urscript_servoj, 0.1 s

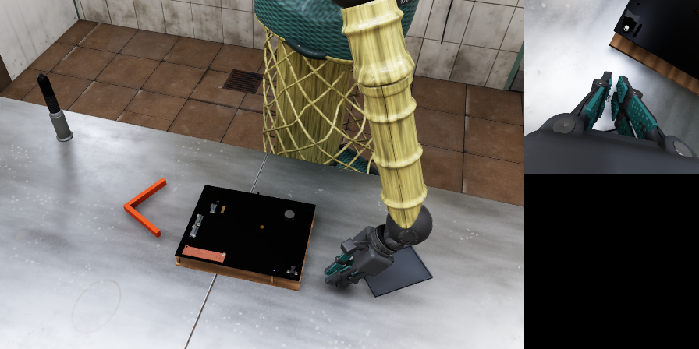R joints 118 26 3 102 112 48 -14, 617 -494 791, -28 -41 -86, -83 56 0, 11. Torso joints 698. Base. Camera 1038 -957 1762, -58 36 -73, 53 85 0
servoj([2.0636, 0.4555, 0.0506, 1.7831, 1.9470, 0.8417, -0.2493])
rq_move(229)
set_torso([0.698])
set_base([0.000, 0.000, 0.0000])

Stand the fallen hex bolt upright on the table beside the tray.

servoj([2.0575, 0.4549, 0.0527, 1.7785, 1.9463, 0.8402, -0.2484])
set_base([0.000, 0.000, -0.0005])
